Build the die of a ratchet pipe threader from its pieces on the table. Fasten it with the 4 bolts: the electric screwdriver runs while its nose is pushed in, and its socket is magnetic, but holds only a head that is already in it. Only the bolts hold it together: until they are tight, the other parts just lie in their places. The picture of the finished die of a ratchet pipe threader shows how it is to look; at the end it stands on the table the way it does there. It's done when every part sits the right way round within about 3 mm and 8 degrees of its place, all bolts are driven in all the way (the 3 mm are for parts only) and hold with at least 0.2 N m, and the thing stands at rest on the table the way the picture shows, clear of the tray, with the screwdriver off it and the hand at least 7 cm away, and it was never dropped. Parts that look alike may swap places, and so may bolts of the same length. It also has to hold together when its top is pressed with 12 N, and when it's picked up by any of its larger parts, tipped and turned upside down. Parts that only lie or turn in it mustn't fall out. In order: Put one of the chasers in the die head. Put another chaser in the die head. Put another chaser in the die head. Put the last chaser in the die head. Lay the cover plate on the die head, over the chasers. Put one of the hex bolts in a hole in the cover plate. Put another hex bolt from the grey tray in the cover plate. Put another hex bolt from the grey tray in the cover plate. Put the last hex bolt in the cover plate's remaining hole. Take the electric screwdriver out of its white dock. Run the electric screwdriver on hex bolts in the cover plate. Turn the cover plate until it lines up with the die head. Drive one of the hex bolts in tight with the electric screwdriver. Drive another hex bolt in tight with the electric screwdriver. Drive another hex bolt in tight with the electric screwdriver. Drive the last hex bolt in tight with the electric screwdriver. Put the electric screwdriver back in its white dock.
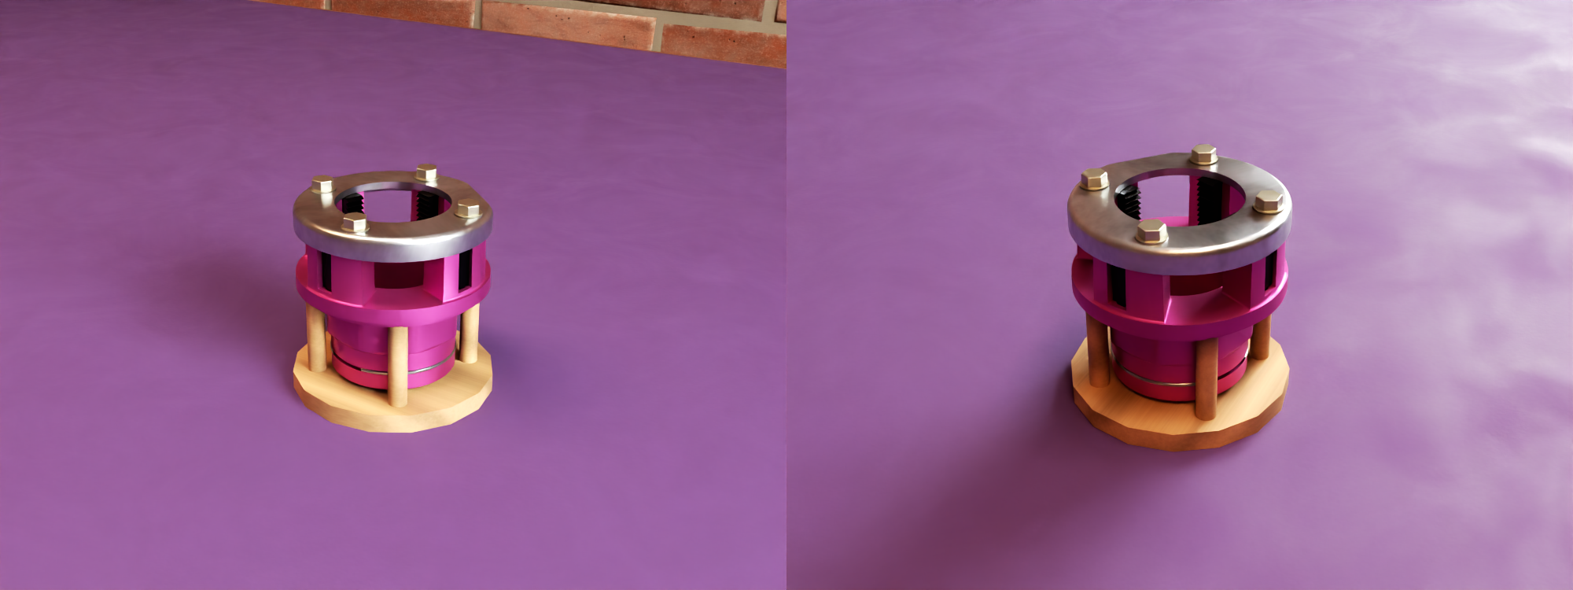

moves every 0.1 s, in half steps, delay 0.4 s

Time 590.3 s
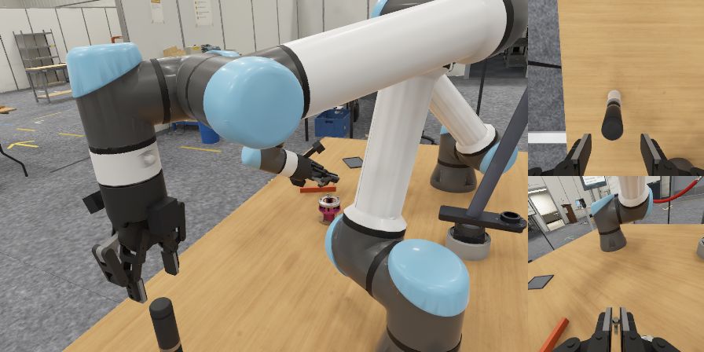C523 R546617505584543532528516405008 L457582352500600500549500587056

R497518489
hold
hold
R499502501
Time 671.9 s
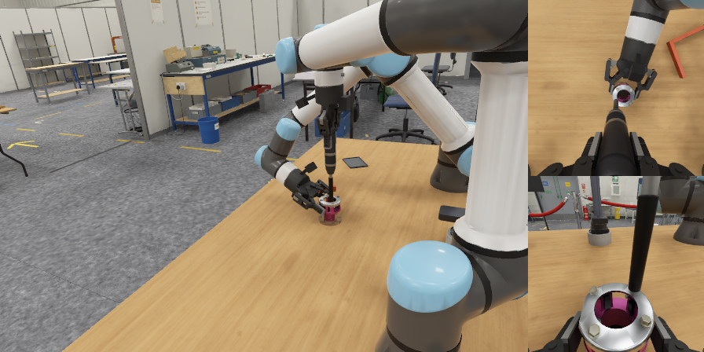C523 R542638501567541438432499427067 L542583494501600500549500587031

L500506500
hold
L500506500
L500508500
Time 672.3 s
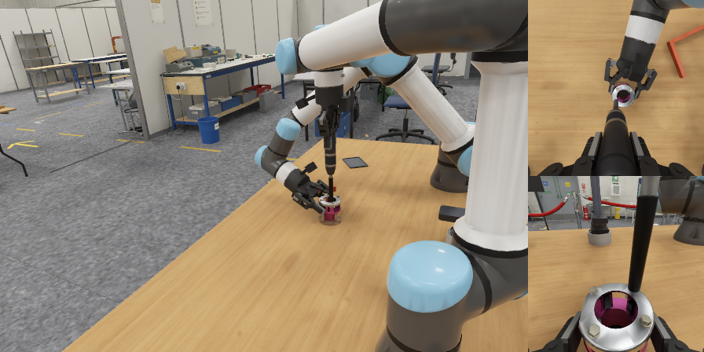C523 R542638501567541438432499427067 L542583494501600500549499587031

hold
hold
hold
hold
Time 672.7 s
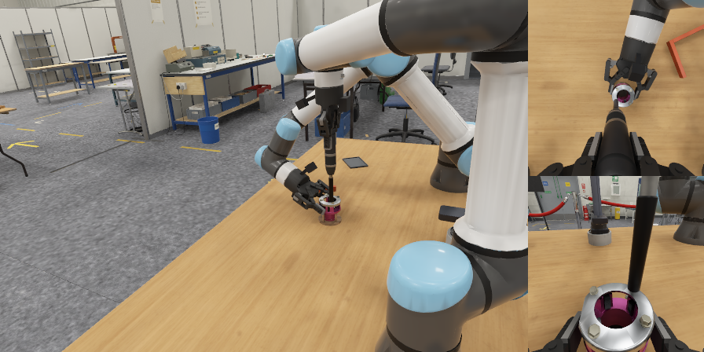C523 R542638501567541438432499427067 L542584494501600500549499587031

hold
L499508499
hold
hold
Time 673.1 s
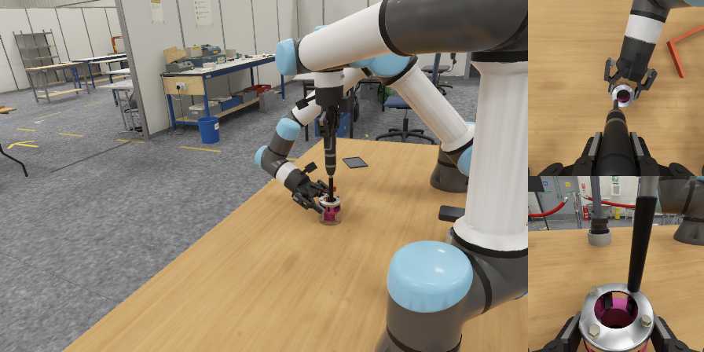C523 R542638501567541438432499427067 L542584494501600500549499587031

hold
hold
hold
L501508499
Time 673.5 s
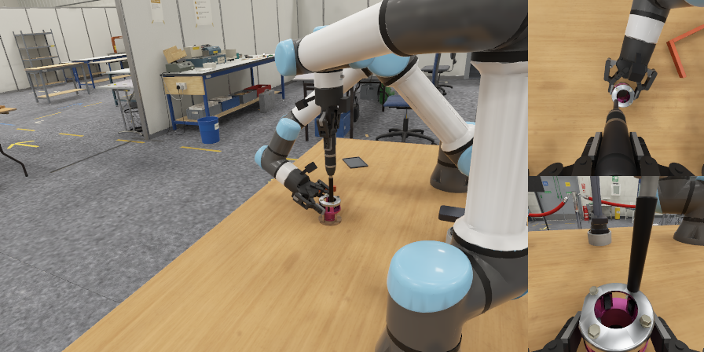C523 R542638501567541438432499427067 L542584494501600501549499587031

L501508499
hold
hold
hold
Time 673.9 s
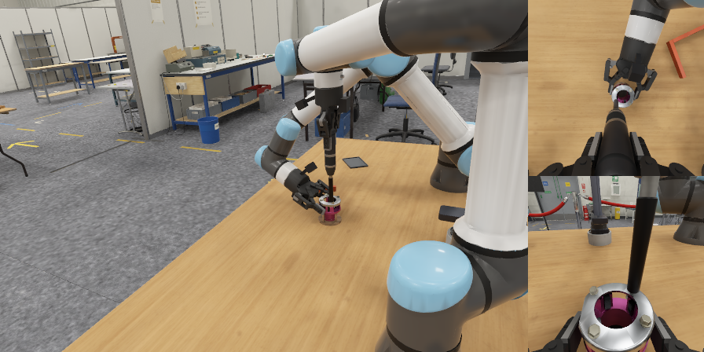C523 R542638501567541438432499427067 L542584494500600501549499587031

hold
L501508499
hold
hold
L501506496
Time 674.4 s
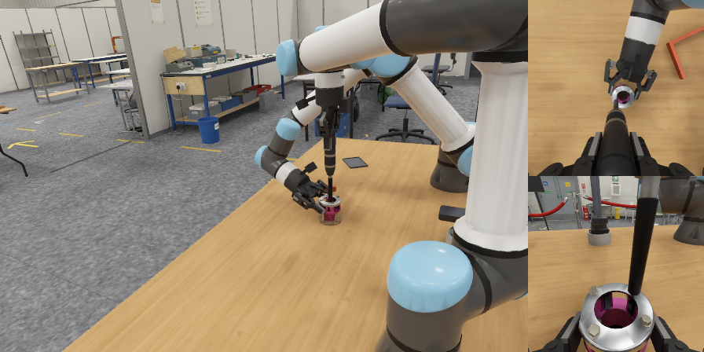C523 R542638501567541438432499427067 L542584494500600501549499587031

L503508497
hold
hold
L501508496
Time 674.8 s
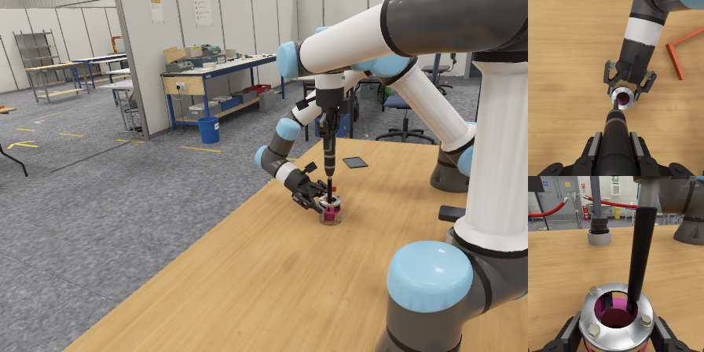C523 R542638501567541438432499427067 L542584494499600502549499587031

hold
L503508497
hold
hold
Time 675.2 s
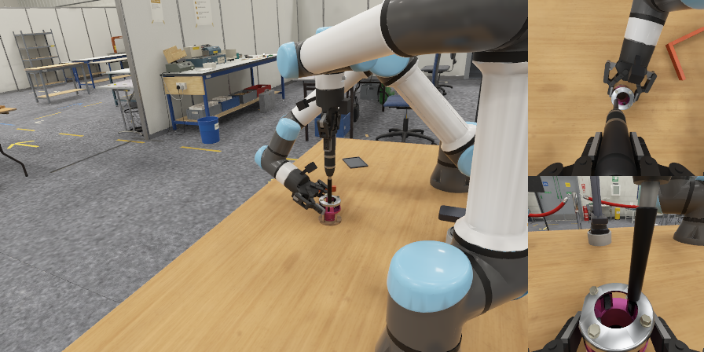C523 R542638501567541438432499427067 L542585494499600502549499587031

hold
L503510497
hold
hold
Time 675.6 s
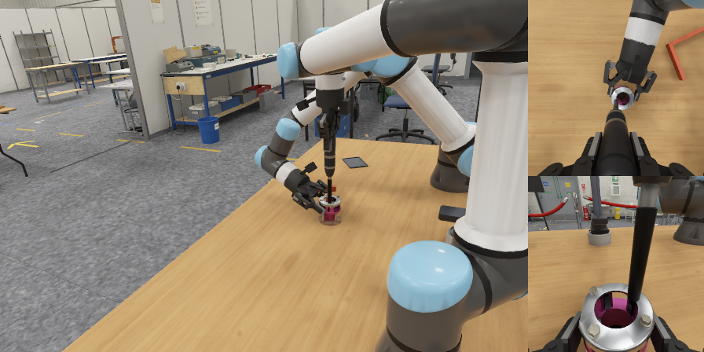C523 R542638501567541438432499427067 L542585494499600502549499587031

hold
hold
hold
hold
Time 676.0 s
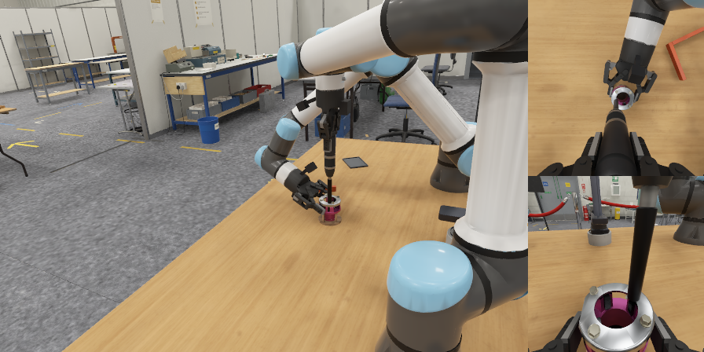C523 R542638501567541438432499427067 L542585494499600502549499587031

hold
hold
hold
hold
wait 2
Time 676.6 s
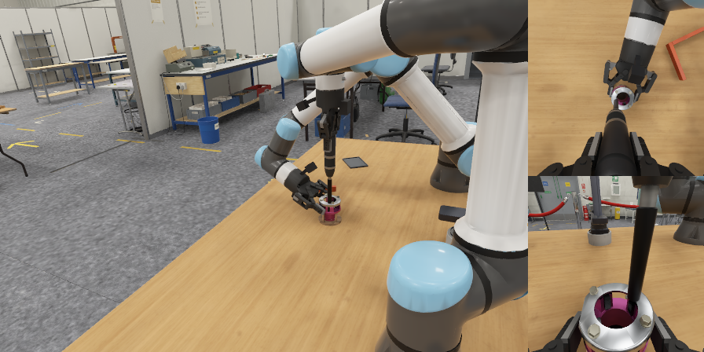C523 R542638501567541438432499427067 L542585494499600502549499587031

hold
hold
hold
L501510496
hold
